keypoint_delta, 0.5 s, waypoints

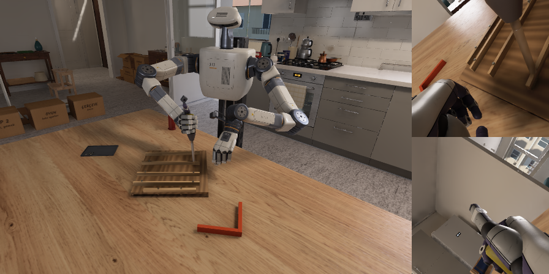R -12 327 844, 78 -24 -58, -63 -22 -74, 0, tips 67 94 80, 21 42 83, 5 40 80, -11 39 78, -29 45 76. L 66 521 840, 0 100 0, 51 0 86, 3, tips 18 -34 106, 18 -60 108, 7 -44 74, -10 -40 66, -21 -39 59. Base. Camera 564, 1 43 90, 100 -1 0

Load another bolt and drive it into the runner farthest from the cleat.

R448532499471437499470446499t498501501i500499496m500500494r499500494l500500498 L500500500502500504497500496t500501500i500500500m500500500r500499500l500500499 B500500500
